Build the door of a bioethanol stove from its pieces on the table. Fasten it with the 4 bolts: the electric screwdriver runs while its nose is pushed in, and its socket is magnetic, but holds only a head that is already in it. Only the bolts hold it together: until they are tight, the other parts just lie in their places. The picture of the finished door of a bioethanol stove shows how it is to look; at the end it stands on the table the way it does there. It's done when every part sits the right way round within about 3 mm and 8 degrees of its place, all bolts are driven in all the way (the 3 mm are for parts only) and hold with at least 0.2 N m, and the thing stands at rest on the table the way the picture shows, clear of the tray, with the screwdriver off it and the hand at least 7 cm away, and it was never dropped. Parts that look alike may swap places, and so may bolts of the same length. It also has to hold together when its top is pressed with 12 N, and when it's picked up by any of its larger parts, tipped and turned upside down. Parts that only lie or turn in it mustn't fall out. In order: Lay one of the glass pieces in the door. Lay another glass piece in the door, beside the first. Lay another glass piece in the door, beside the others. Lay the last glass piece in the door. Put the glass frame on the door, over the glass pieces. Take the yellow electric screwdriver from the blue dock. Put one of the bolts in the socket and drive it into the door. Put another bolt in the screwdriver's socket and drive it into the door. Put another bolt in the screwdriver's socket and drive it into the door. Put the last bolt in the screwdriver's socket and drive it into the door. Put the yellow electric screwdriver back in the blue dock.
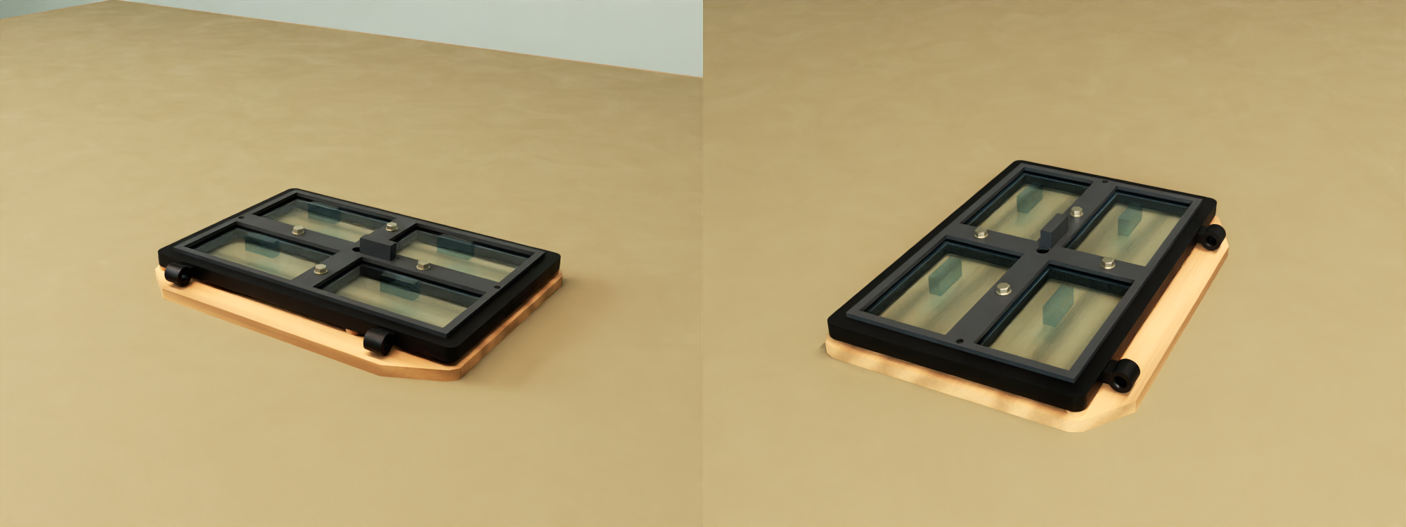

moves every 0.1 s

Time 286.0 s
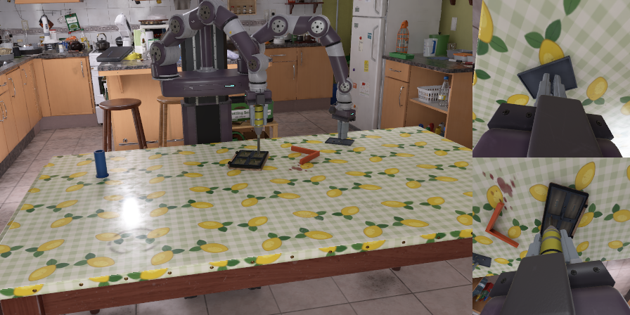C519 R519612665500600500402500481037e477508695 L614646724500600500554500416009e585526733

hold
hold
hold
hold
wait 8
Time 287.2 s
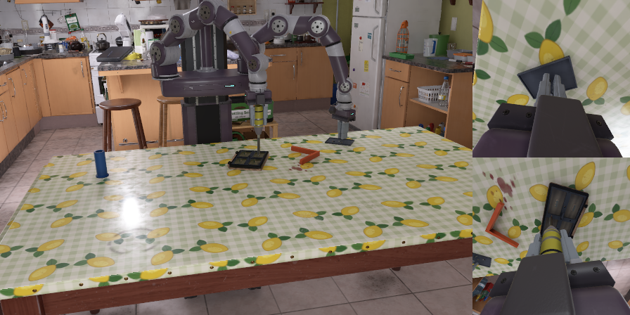C519 R519612665500600500402500481037e477508695 L614646724500600500554500416009e585526733

hold
hold
hold
hold
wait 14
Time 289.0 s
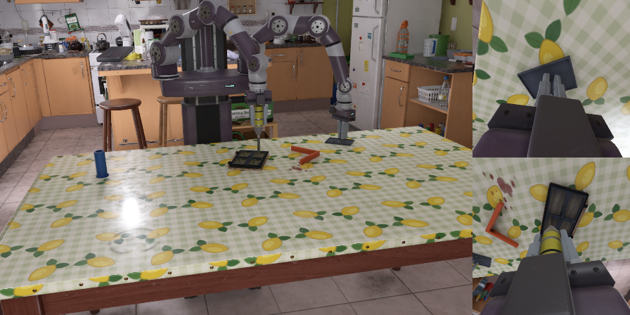C519 R519612665500600500402500481037e477508695 L614646724500600500554500416009e585526733

hold
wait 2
R498498501 L498500501500499500500
R497499501 L498502501500498499500
R497501500 L498504501500497499500
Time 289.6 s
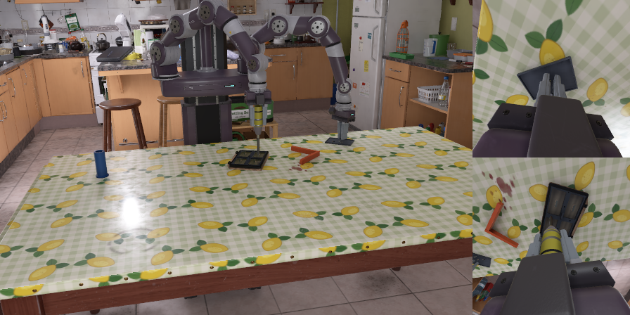C519 R518613665500600500402500481037e477508695 L614647724500600500556500417009e585526733

R498501500 L498506501
R498501501 L498506500499499500500
R499501501 L499504500
R499500501
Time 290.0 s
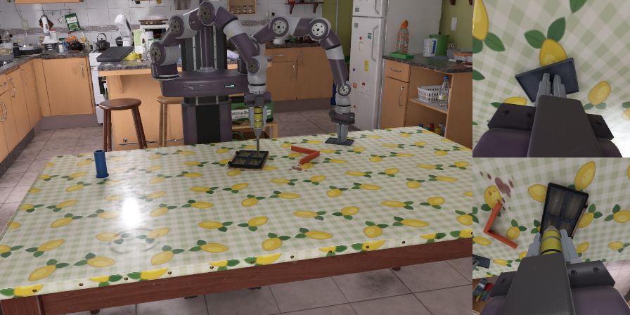C519 R518614664500600500402500481037e477509695 L614650724500600500557499418009e585529733

R499499501
R498499501 L499499501500500500491
hold
hold
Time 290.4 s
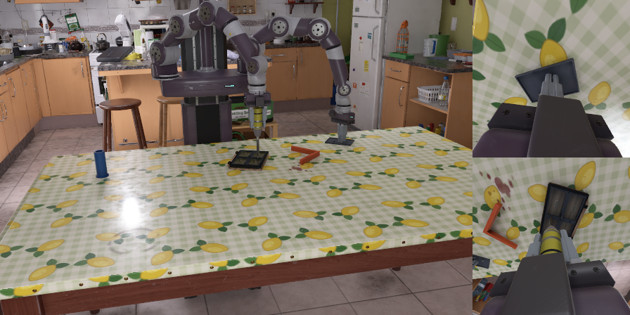C519 R518614665500600500402500481037e477509695 L614649724500600500557500418002e585529733

hold
hold
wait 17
R499500501
R500501501
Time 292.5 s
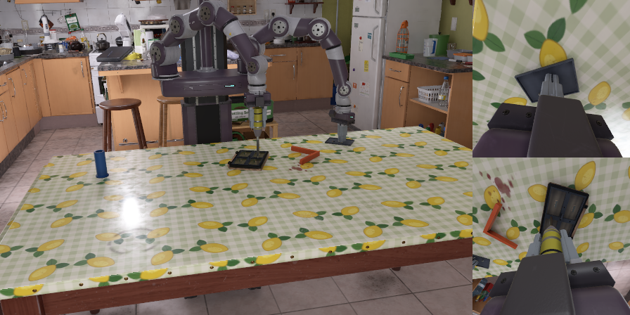C519 R518615665500600500402500481037e477509694 L614650724500600500557500418002e585529733

R499502501
R499502501
R498503501
hold
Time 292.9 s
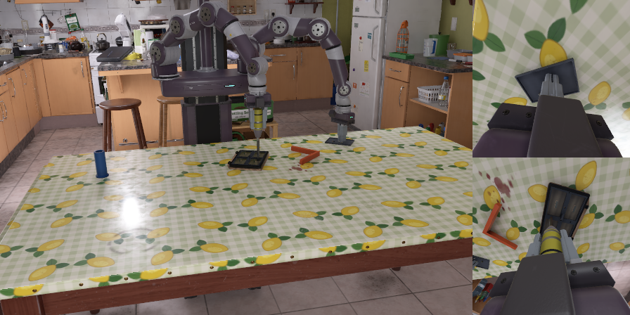C519 R518616665500600500402500481037e477510694 L614650724500600500557500418002e585529733

R498502501
R498502501
hold
hold
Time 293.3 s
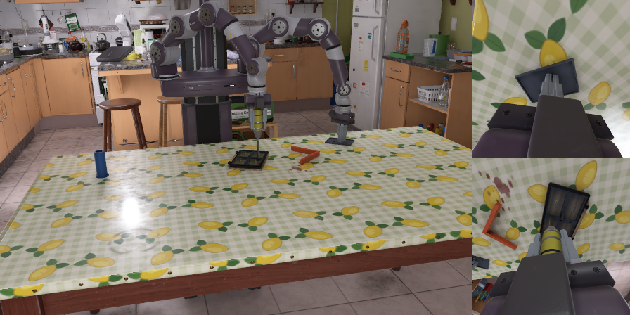C519 R518616665500600500402500481037e477510694 L614650724500600500557500418002e585529733

R499502501
hold
R498502502
hold
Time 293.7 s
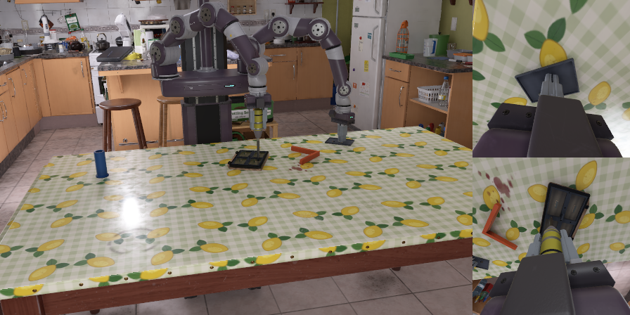C519 R518616665500600500402500481037e477510694 L614650724500600500557500418002e585529733

R498502501
hold
hold
hold
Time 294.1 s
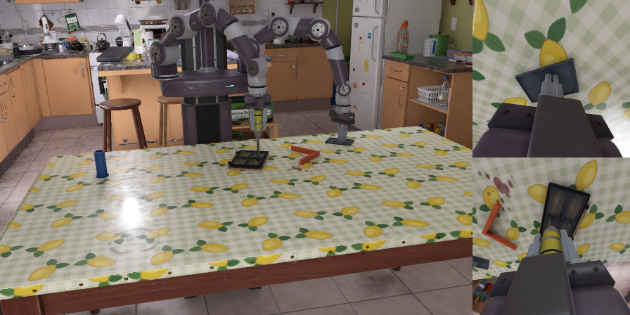C519 R518616665500600500402500481037e477510694 L614650724500600500557500418002e585529733

hold
R498502502
hold
R498502501
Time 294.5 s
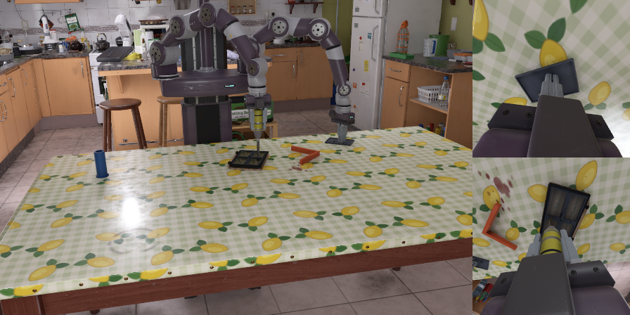C519 R518616665500600500402500481037e478510694 L614650724500600500557500418002e585529733

hold
hold
R499502501
hold
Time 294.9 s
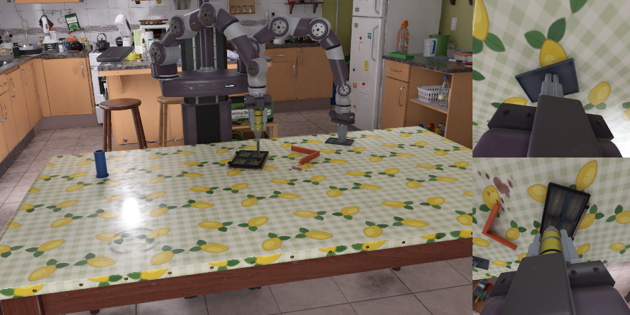C519 R518616665500600500402500481037e478511694 L614650724500600500557500418002e585529733

R498502502
hold
R498502501
hold
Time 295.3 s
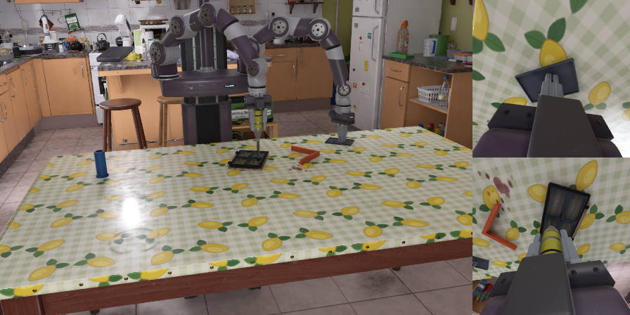C519 R518616665500600500402500481037e478511694 L614650724500600500557500418002e585529733

hold
hold
R498502501
hold
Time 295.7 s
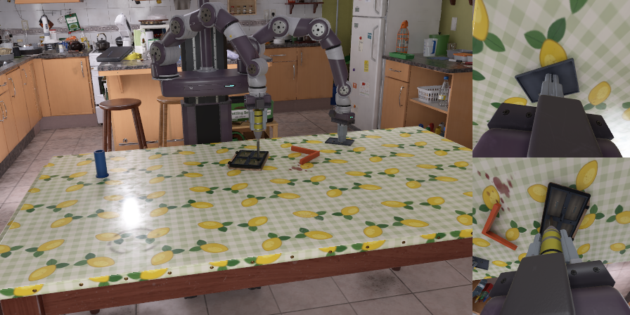C519 R518617665500600500402500481037e478511694 L614650724500600500557500418002e585529733

hold
R498502501
hold
hold
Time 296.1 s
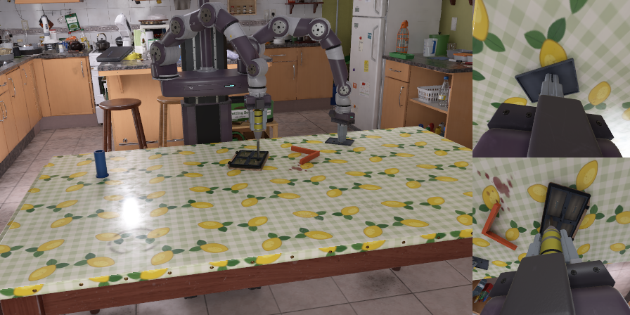C519 R518617665500600500402500481037e478511694 L614650724500600500557500418002e585529733

hold
R498503501
hold
hold
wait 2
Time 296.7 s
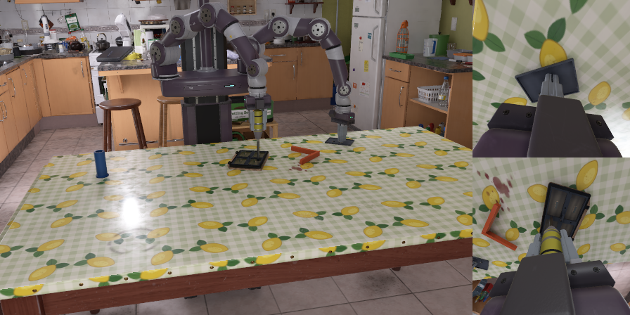C519 R518617665500600500402500481037e478511694 L614650724500600500557500418002e585529733

Re498506502
hold
hold
hold
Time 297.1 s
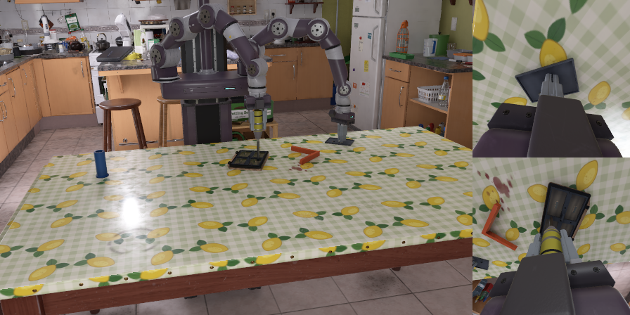C519 R518617665500600500402500481037e477512695 L614649724500600500557500418002e585529733

hold
hold
hold
hold
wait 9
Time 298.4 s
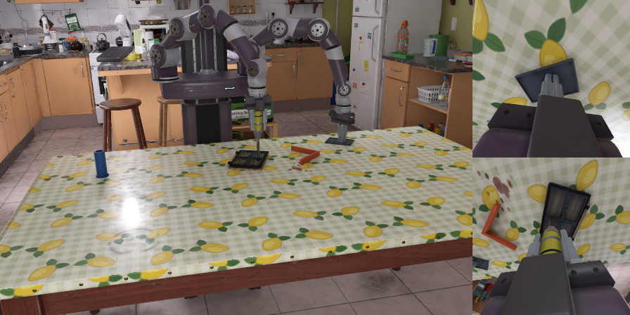C519 R518617665500600500402500481037e477512695 L614650724500600500557500418002e585529733

hold
hold
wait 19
L499498501
R498500501 L499494501
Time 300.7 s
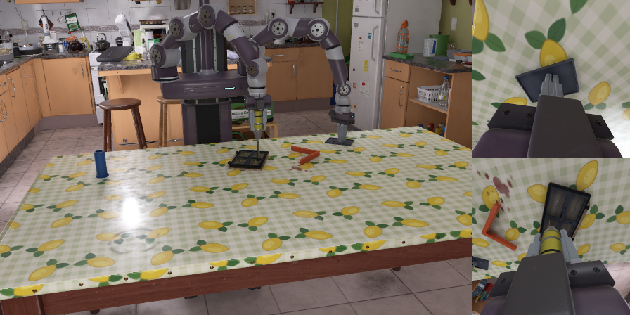C519 R518617665500600500402500481037e477512695 L614649724500600500557500418002e585529733

R498498501 L499489500
R498496501 L498481496
R498493501 L495474492500501501500
R498489501 L488474480500502503500
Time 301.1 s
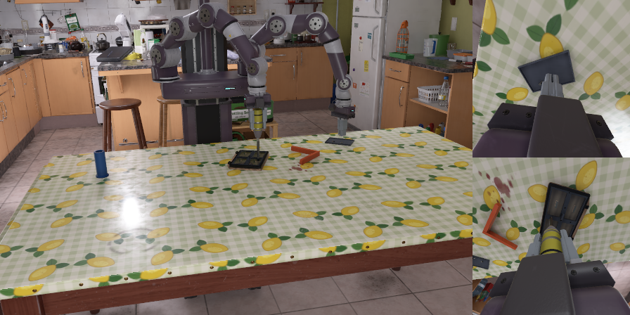C519 R518615664500600500402500481037e476511695 L612641721499600500557500418002e582523732

R498485501 L482478467499503505500
R497483501500500499500 L476484459498504507500
R494481500500500498500 L471490456498504508500
R488482498501500496500 L469494456498504507500
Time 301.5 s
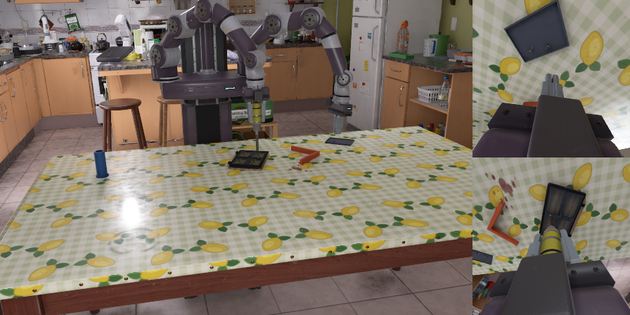C519 R516608664502600500402502481037e474506696 L602635704490600499552504415002e577518723

R482484497501500494500 L467496457497504507500
R478487498502500492500 L463497459497505508500
R476489499502500492500 L461498461497505508500
R476491498502501492500 L459499464497504508500
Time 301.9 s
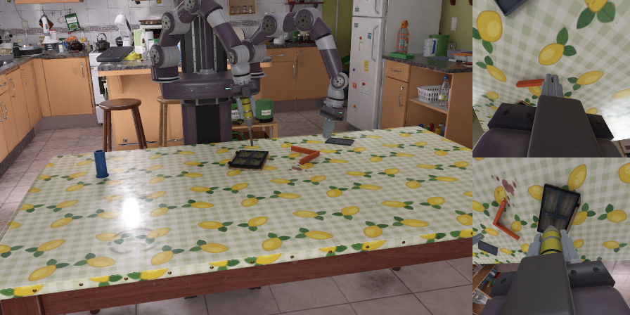C519 R507604663514599503403514482037e464499696 L587634686480598497545507411002e571518712

R475492497502501492500 L457499466496504508500
R476493497502500491500 L454498469496504508500
R476494498501500491500 L453498471496504508500
R476494498501500491500 L452498474496504509500
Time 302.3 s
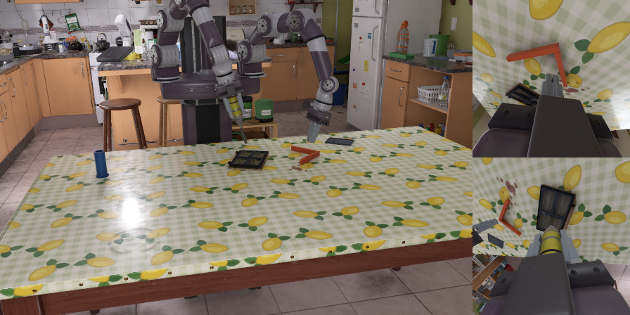C519 R497601661528596505406528483037e455494695 L568634673469595494539507408002e563519703

R476493498502500491500 L450497476496504509500
R476493497502500491500 L448497479496504508500
R475494497502499491500 L447498482496504508500
R475494498502499491500 L447498485496504509500
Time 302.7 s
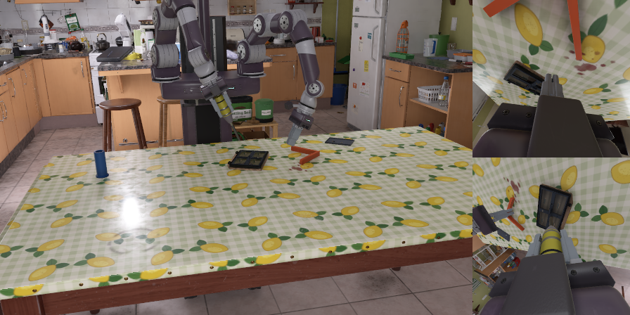C519 R487599660541591508411542483037e445492694 L546633664458590492532507406002e554519696

R476494498502500491500 L446497488496504509500
R477495498501500492500 L446496491496504508500
R478495498501500492500 L446496495496504508500
R480496499502500493500 L445497498495504508500
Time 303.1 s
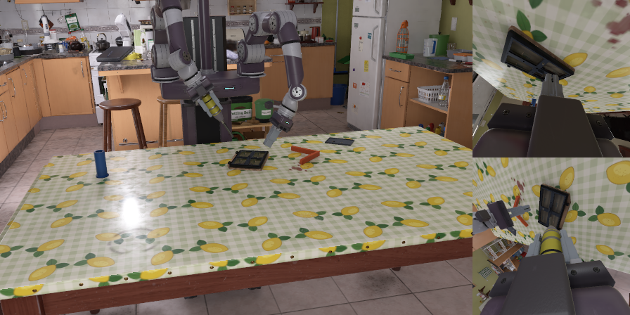C519 R478597658552585510417553484037e436492692 L523632660448585491526505403002e544520692

R483498499502500494500 L445497500495504508500
R488501499501500495500 L449497503496504508500
R492502500500500496500 L453497505496503507500
R497503501500500498500 L463498506496502506500
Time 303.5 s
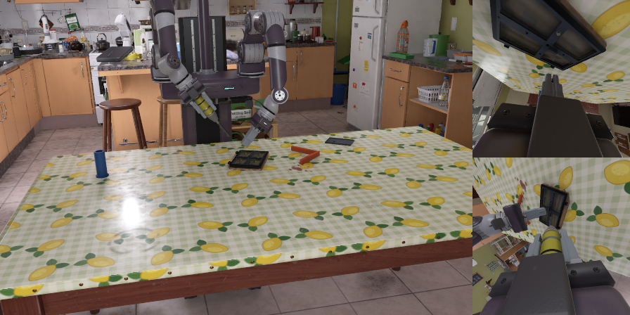C519 R473598658558581511421559485037e432494690 L502631661439579489520502402002e533520690

R500503502 L474498506497502504500
R502501502 L486499504
R501499501
L499499501500500501500
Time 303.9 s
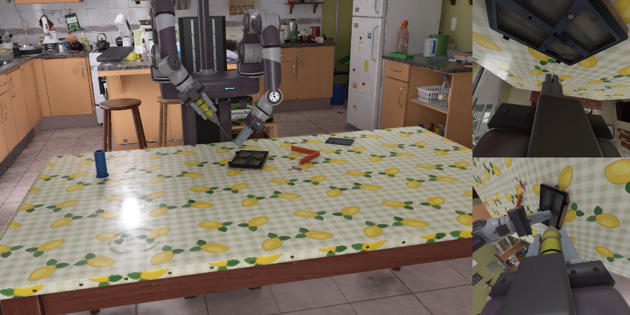C519 R474599658558581511421559485037e432495689 L497631662437577488519500402002e529521690

hold
hold
R500498501500500499500
hold
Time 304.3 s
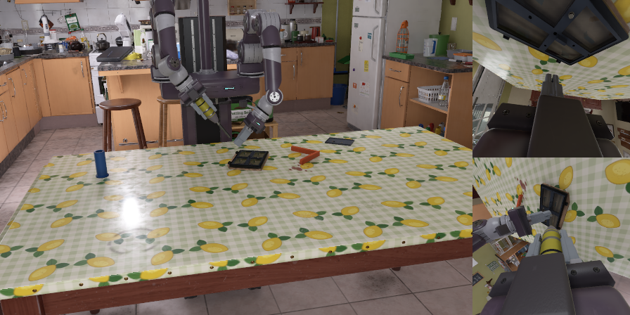C519 R474599658558580511421559485037e432495689 L497631662436576488519500402002e529521690

hold
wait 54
R500500501
R502503501
R504506502
